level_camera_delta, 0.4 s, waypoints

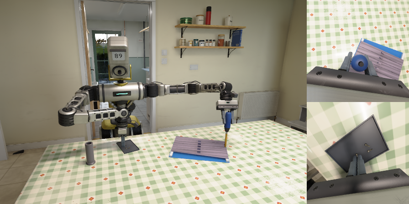R -187 538 1041, 0 100 0, 14 0 -99, 2. L 422 375 993, -3 86 -50, -100 0 6, 34. Base. Camera 554, 0 25 97, 100 0 0

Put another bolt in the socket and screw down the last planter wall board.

R560435483520484465498 L429443494500514501466
